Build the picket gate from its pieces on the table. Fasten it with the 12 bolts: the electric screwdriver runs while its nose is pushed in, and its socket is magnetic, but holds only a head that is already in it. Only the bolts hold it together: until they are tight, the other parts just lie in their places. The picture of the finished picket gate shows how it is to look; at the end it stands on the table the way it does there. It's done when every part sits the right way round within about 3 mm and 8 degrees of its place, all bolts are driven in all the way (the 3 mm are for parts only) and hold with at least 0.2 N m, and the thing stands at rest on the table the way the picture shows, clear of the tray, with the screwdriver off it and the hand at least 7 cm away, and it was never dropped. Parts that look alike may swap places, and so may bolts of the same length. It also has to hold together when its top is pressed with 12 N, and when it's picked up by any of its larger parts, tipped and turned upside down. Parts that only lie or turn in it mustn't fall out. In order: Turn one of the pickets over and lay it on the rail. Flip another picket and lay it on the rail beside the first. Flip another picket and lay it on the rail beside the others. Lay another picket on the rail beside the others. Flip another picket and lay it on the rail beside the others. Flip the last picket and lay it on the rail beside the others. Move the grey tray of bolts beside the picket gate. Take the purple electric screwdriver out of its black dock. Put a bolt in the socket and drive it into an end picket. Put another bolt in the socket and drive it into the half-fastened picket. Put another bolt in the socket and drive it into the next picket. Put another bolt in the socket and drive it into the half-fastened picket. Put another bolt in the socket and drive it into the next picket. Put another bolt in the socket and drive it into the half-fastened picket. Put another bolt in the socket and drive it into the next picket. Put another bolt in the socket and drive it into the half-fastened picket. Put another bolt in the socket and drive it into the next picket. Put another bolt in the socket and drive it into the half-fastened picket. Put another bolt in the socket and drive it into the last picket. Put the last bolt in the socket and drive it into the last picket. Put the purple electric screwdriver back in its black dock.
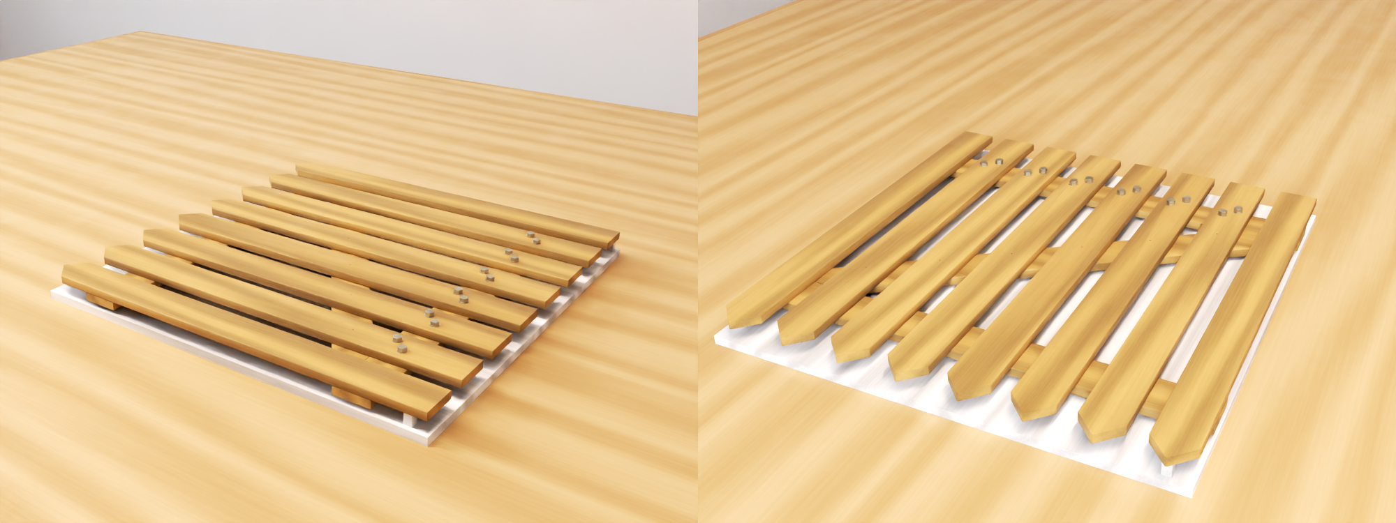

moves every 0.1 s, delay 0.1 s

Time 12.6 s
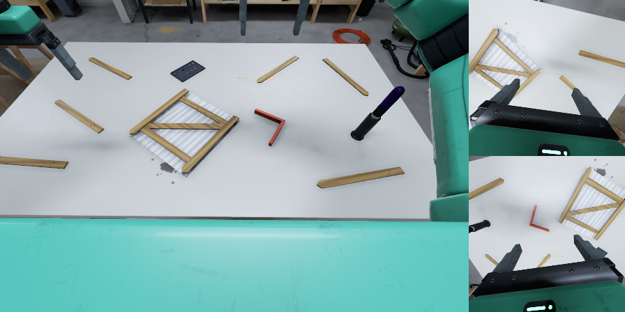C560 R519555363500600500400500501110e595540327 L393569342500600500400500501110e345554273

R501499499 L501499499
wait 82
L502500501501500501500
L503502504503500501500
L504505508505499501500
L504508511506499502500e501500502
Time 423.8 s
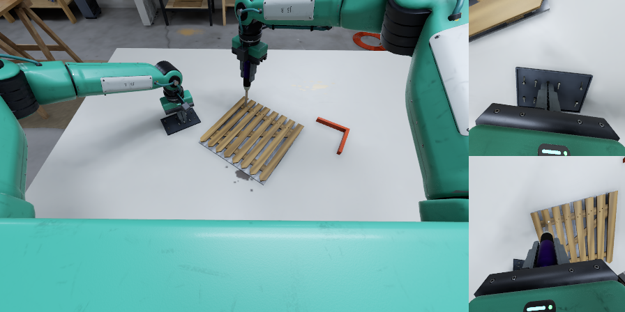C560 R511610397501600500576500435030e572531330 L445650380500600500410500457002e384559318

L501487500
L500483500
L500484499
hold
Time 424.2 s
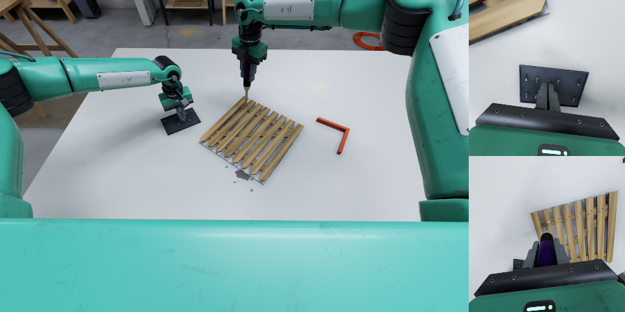C560 R511610397501600500576500435030e572531330 L445645380500600500410500457002e384557318

hold
hold
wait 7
L502498499500500499500
L507498498501498495500
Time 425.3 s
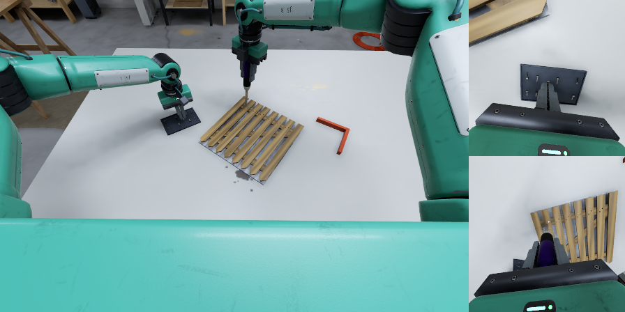C560 R511610397501600500576500435030e572531330 L445644380500600500410500457002e383556318

L514498497501496490500
L524497496501494482500e491511493
L533496495500492475500
L538496494499488471500
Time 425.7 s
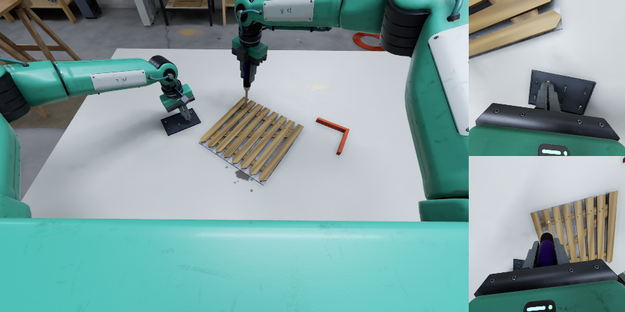C560 R511611397501600500576500435030e572532330 L453644379519598502414518452002e380560316

L541497494496484471500
L543494494493480474500
L544494494489478477500e502521499
L543493493485477480500
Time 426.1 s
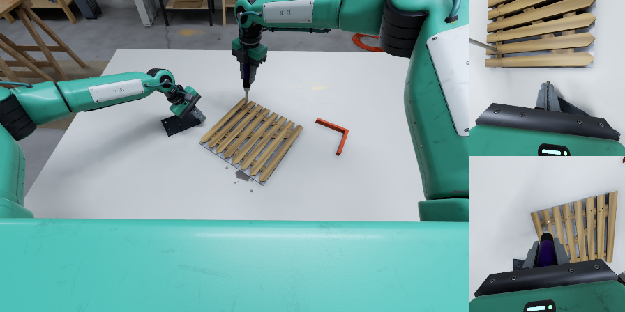C560 R511611397501600500576499435030e572532330 L470643377554584504441542431002e377570312

L540493493482476484500
L537493494480476488500
L533496493479476492500
L530498493479477495500
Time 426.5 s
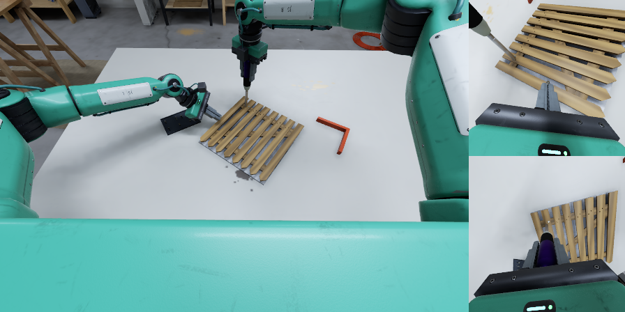C560 R511609397501600500576500435030e572531330 L486639375569572505478529407002e379573313

L526499494480479497500
L519503495484484499500
L513504497489489500500
L506505498495494500500
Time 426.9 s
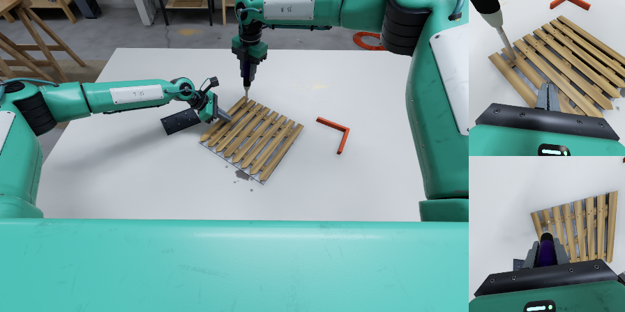C560 R511610397501600500576500435030e572531330 L495640373570571506505503400002e385571317

L502504499e505501503
L500502498500500500500
hold
L501499499500500500500
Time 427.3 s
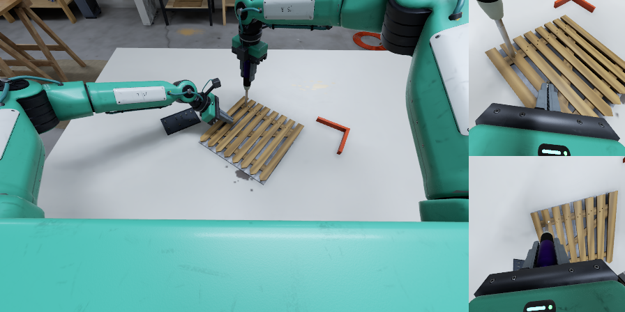C560 R511609397501600500576500435030e572531330 L496642373570571506508500400002e386571318

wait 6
R500500498 L500500499
R500501498 L500502499
R501503498 L500503499
R501505498 L501504499
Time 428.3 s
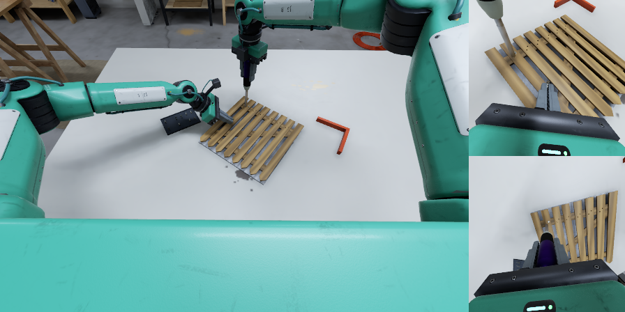C560 R511609397501600500576500435030e572531330 L496642373570571506508500400002e386571318

R501506498 L501504499
R501506498 L501504499
R501506498 L500503499
R501506498
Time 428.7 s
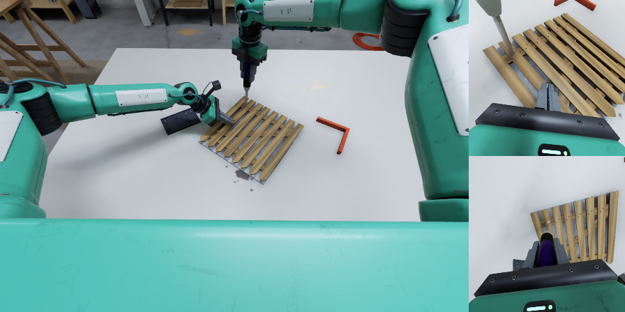C560 R511610397501600501576500435030e572532330 L496644373571571506508500400002e387572319

L501504499
R500506498
hold
hold
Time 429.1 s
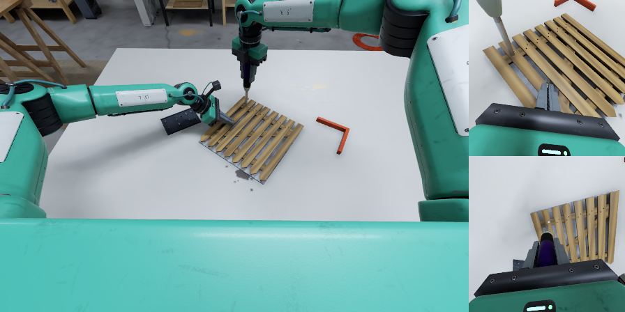C560 R511611398501600501576500435030e572532331 L496644374571570506508501400002e387573319

R501506499
hold
hold
hold
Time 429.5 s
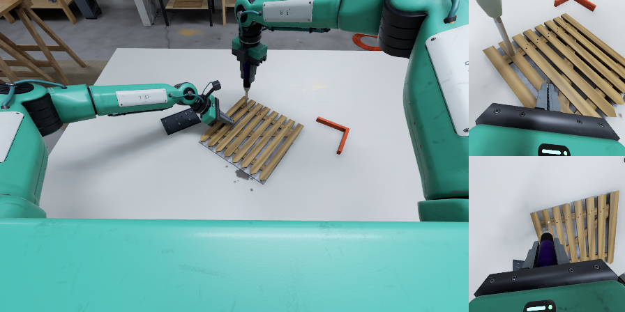C560 R511611398501600501576500435030e572532331 L496644374571570506508501400002e387573319

hold
R501506498
hold
hold
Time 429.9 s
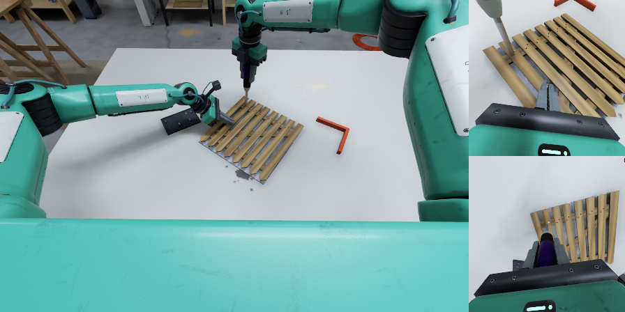C560 R511611398501600501576500435030e572532331 L496644374571570506508501400002e387573319

hold
hold
hold
hold
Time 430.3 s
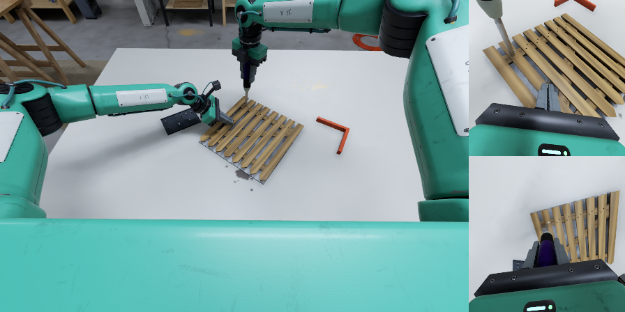C560 R511611398501600501576500435030e572532331 L496644374571570506508500400002e387573319

R501506498
hold
hold
hold
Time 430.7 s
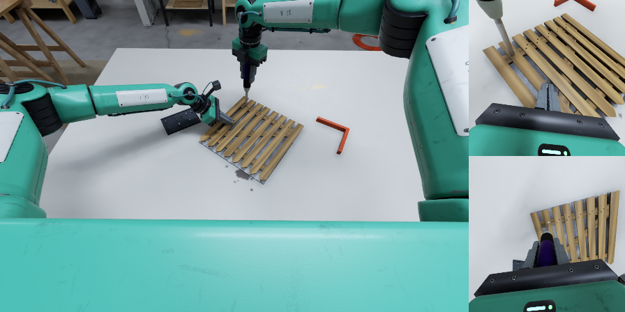C560 R511611398501600501576500435030e572532331 L496644374571570506508501400002e387573319

hold
R501506499
hold
hold
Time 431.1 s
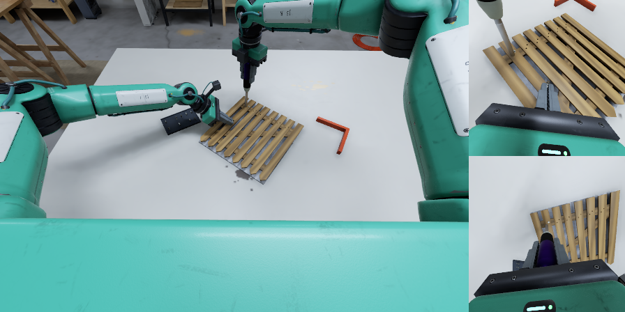C560 R511611398501600501576500435030e572532331 L496644374571570506508501400002e387573319

hold
hold
hold
hold
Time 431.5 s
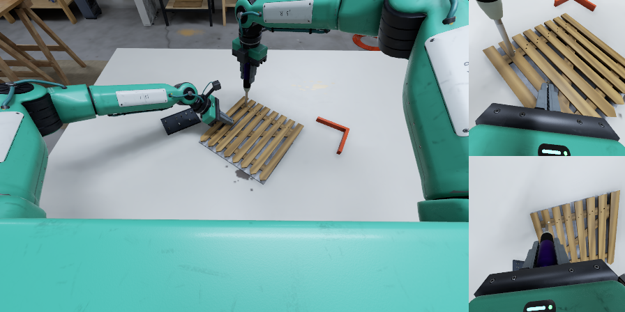C560 R511611398501600500576500435030e572533331 L496644374571570506508500400002e387573319

hold
R501506498
hold
hold
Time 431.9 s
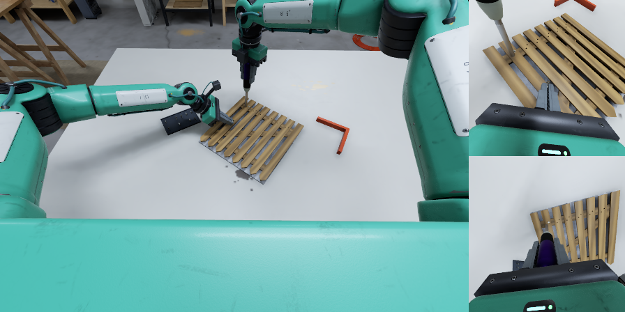C560 R511612398501600500576500435030e572533331 L496644374571570506508500400002e387573319

hold
hold
hold
hold
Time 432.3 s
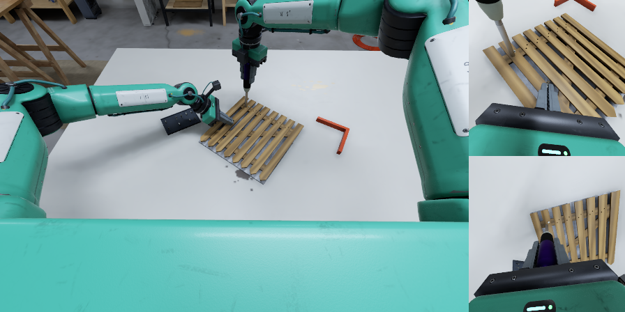C560 R511612398501600501576500435030e572533331 L496644374571570506508500400002e387573319

hold
hold
hold
hold
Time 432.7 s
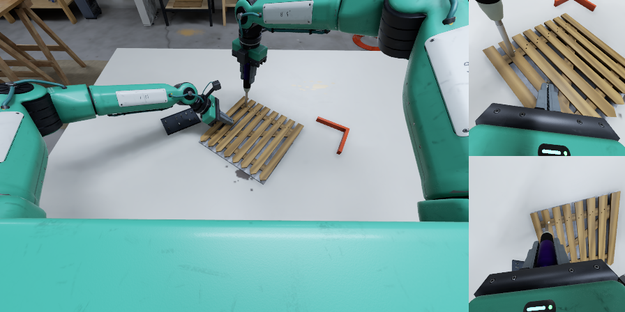C560 R511612398501600501577500436030e572533331 L496644374571570506508500400002e387573319

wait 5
R501504498
R500503498499498500500
R500501498499497500500
R500499498499496500500
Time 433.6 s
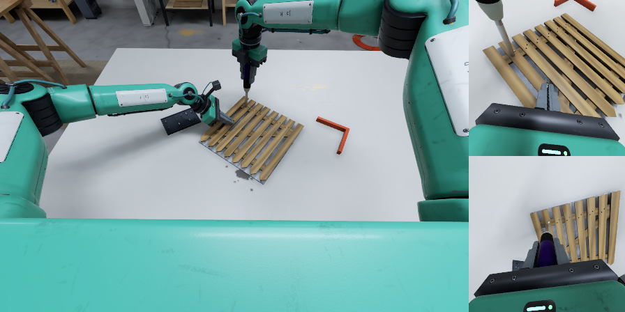C560 R511612398501600501577500436030e572532331 L496644373571570506508500400002e387573319

R501498498499496500500
R501497498499497501500
R501494498499498501500
R500490498
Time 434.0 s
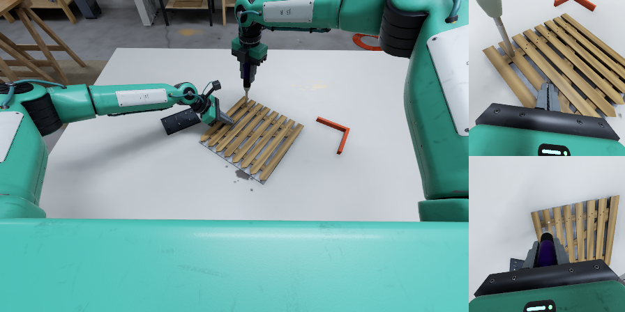C560 R511611397501600501580500440030e572532330 L496644373571570506508500400002e387573318

R500486498
R501486499
R501489499
hold
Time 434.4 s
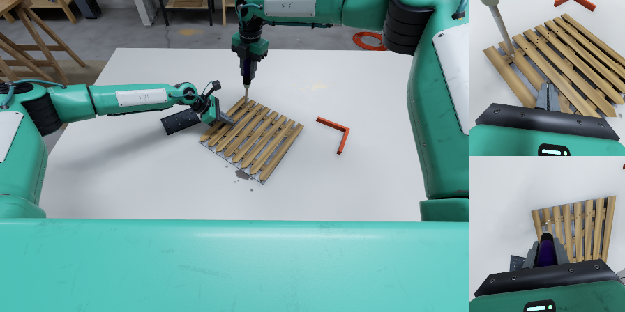C560 R511607397500600500580499441030e572530330 L496644373571570506508500400002e387573318

hold
hold
hold
hold
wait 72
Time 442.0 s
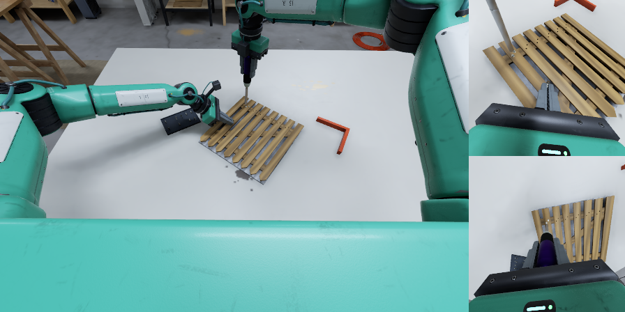C560 R511605397500600500580500441030e572530330 L496644373571570506508500400002e387573318

hold
hold
hold
hold
hold
hold
hold
hold
hold
hold
hold
hold
hold
hold
hold
hold
hold
hold
R501498499
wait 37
L500503499
R501496496500496500500 L500501499
R501493491501491500500 L501498498500500499500
R502486483501483500500 L504492496500500494500
R502480475500476500500 L509486494501500488500
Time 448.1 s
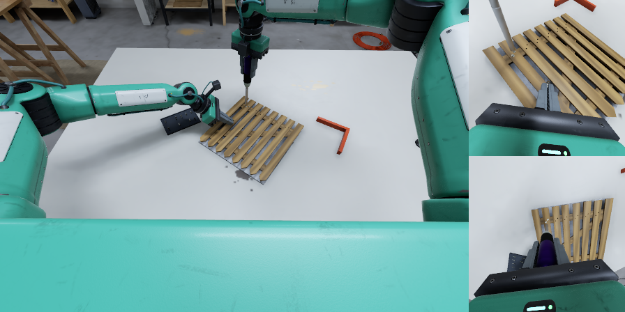C560 R511604395500600500584500446030e574528329 L496643373571570506508500400002e386573318

R502474468500470500500e517483492 L513482491502500481500
R501473465499466500500 L517479489502500475500
R501472465499465500500 L520477487502500472500
R502472466500465500500 L523475484502500473500
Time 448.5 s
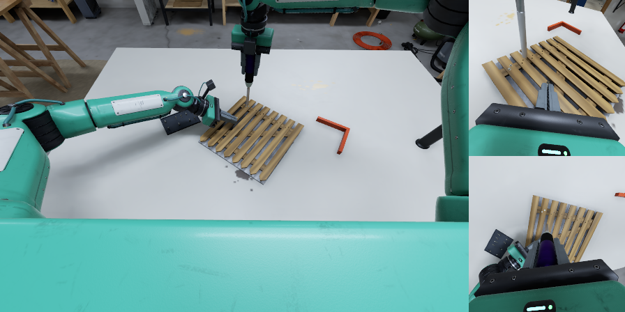C560 R511597385500600501597500477030e582521325 L500638370583555507508500400002e382585312

R503473466500464500500 L523475482502499477500
R503474466499465500500 L521477482502499483500
R502479468499468500500e513492493 L517483485501500490500
R500485473500472500500 L512489490
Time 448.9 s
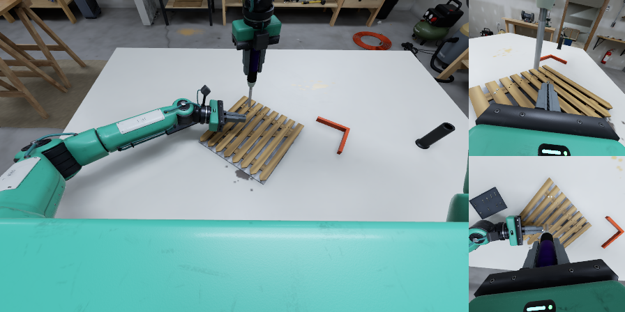C560 R512586371500600501596499529030e591516321 L509628364597523508509500400002e383604302

R500494480500479500500 L507494494
R501502487499487500500
R501505494499494500500
R500505497
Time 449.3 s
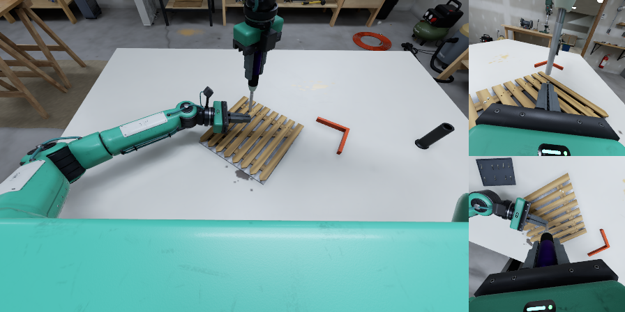C560 R512582361500600501578500562030e595515319 L513625361598517508508500400002e384605302

R500503499
hold
hold
hold
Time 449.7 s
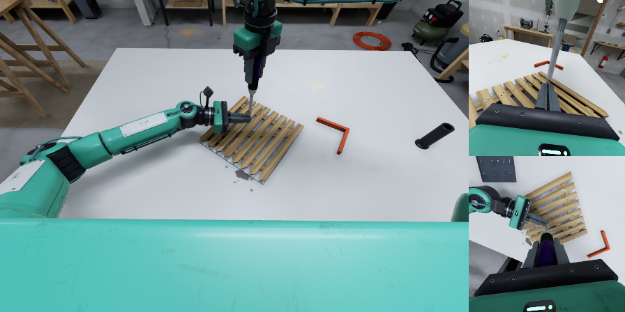C560 R512584361500600500577500563030e595516319 L513625361598517508508500400002e384605302

hold
hold
L500499499
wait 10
R501501499
R501504499
R502505499
R501504499
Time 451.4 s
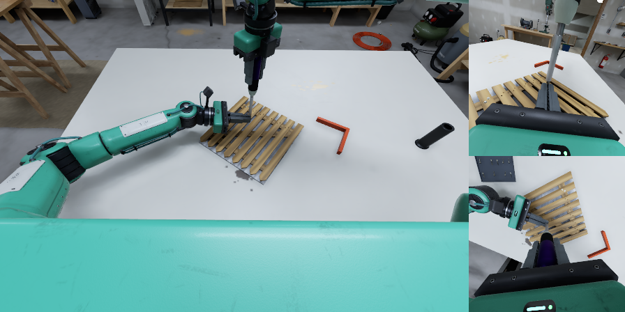C560 R513585361500600500577500563030e595516319 L513625361598517508508500400002e384605302

R501502499
R500501499
L500498499500500499500
hold
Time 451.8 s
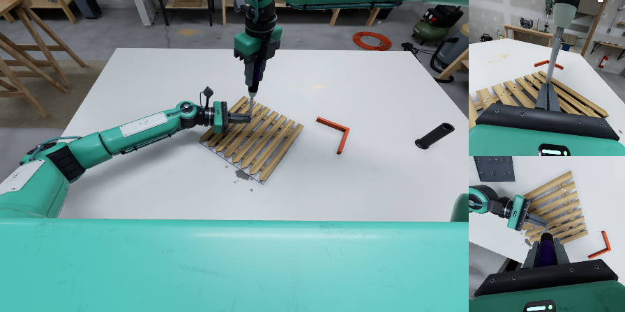C560 R513586361500600500577500563030e595517320 L513625361598517508508500400002e384605302

hold
hold
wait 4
R501500498501502500500
R501499498501507500500
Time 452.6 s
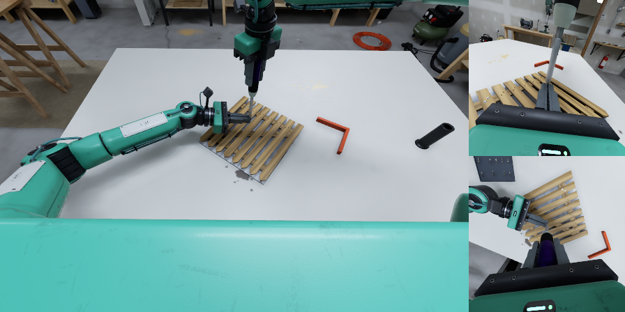C560 R513586361500600500578500563030e595517320 L513625361598517508508500400002e384605302

R501499498500519500500
R501499499500531500500
R500500499500538500500e493491498
R500500499500540500500
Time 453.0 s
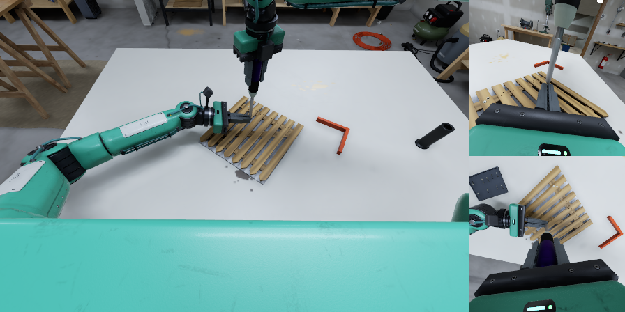C560 R513586361500600500594500535030e595515319 L513625361598517508508500400002e384605302

R499500499500541500500
R500499499500541500500
R500499499500542500500
R500498499501540500500e491488497
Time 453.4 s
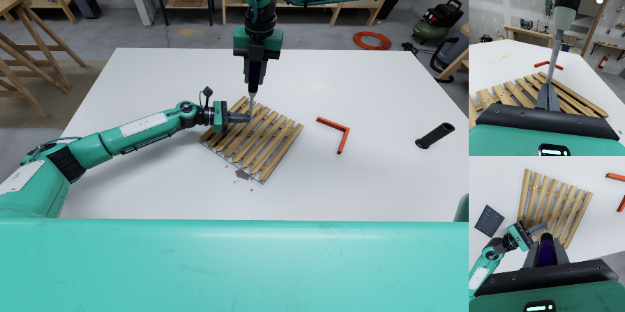C560 R513586361500600500597500476030e593511318 L513624361598516508508500400002e384605302

R500499499501534499500
R500499499501526499500
R501499500500514500500
R501499500500505500500
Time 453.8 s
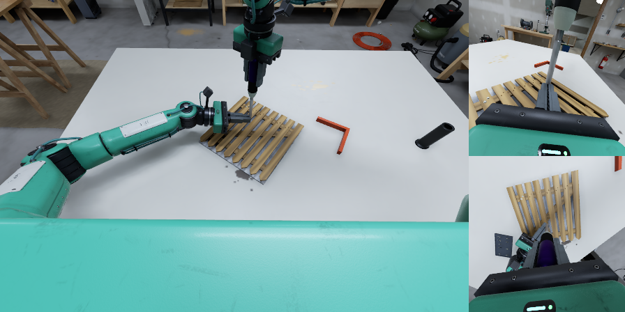C560 R513587361501600500577499436030e590506316 L513625361598516508508500400002e385605302

hold
hold
hold
hold
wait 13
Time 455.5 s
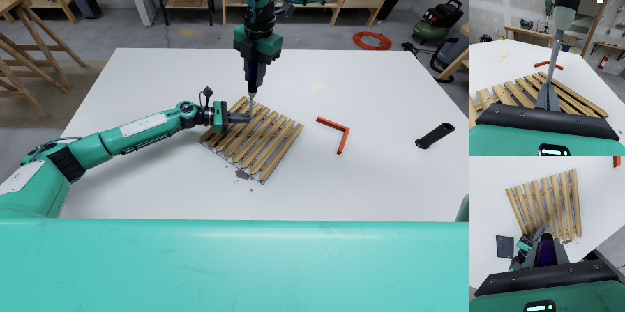C560 R513587361501600500576499435030e590506316 L513625361598516508508500400002e384605302

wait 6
L500499499501500500515
L500499499501500500513
L500499499500500500500
hold
